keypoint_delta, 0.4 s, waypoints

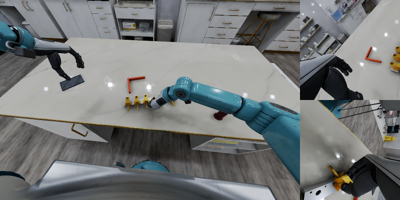R 29 479 328, -16 71 69, -75 37 -55, 15, tips 17 32 124, 21 62 125, 5 61 125. L -302 261 321, -1 100 0, -27 0 -96, 60, tips 15 -9 125, 21 -85 126, 4 -84 126. Base. Camera 533, 0 82 57, 100 0 0

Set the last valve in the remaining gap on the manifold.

R496470507498517482518504498t500515495i499489497m500496498 L500500500501500504499500495t500499500i500500500m500500500 B500500500
